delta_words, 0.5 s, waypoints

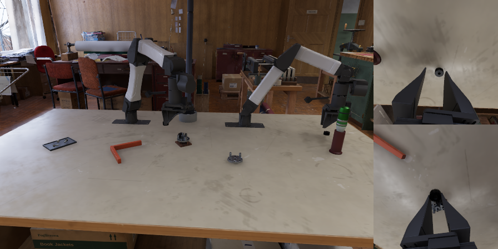R -89 384 1078, 1 100 -1, 27 0 96, 25. L 636 420 1144, -1 100 -3, 27 3 96, 44. Camera 476, 0 35 94, 100 0 0

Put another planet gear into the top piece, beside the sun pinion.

R right 86 down 15 near 22 ccw 12 close 3 L right 30 down 11 away 3 ccw 2
